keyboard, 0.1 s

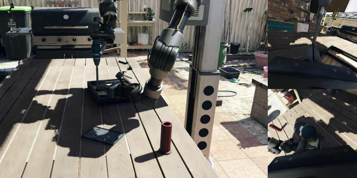R -176 259 1229, -26 64 -72, -94 0 34, 36. L -168 434 1226, -87 2 48, 48 1 87, 2. Base. Camera 543, 1 34 94, 100 -2 0

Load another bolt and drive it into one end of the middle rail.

R> r1 x36 L> z3
